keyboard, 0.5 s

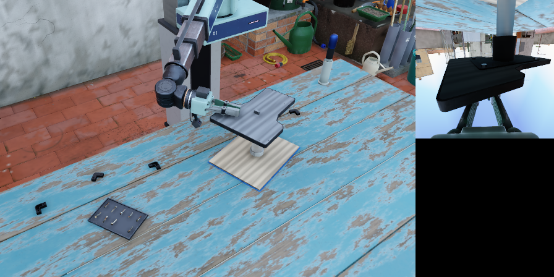R 86 670 924, 96 9 -28, 28 1 96, 6. Base. Camera 878, 0 65 76, 100 0 0

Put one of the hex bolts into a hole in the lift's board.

> z15
